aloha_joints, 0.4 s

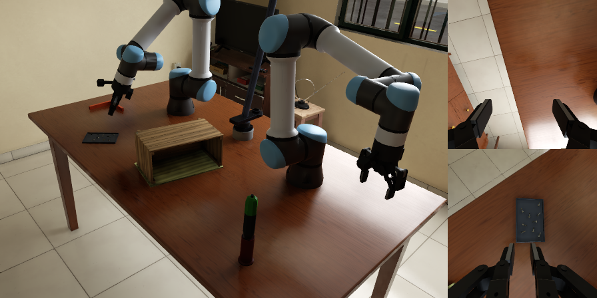R joints 9 -1 125 136 111 -135, 512 -301 933, 25 -33 -91, -63 -77 11, 24. L joints -78 -10 112 102 90 -90, 275 794 1021, -1 -1 -100, -21 -98 1, 84. Camera 1224 1162 1638, -60 -63 -49, -74 67 4
[-1.362, -0.171, 1.949, 1.775, 1.574, -1.572, 0.98, 0.158, -0.014, 2.178, 2.381, 1.946, -2.363, 0.28]

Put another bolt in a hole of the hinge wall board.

[-1.359, -0.174, 1.952, 1.781, 1.578, -1.569, 0.98, 0.201, 0.276, 2.435, 3.139, 2.244, -2.247, 0.30]
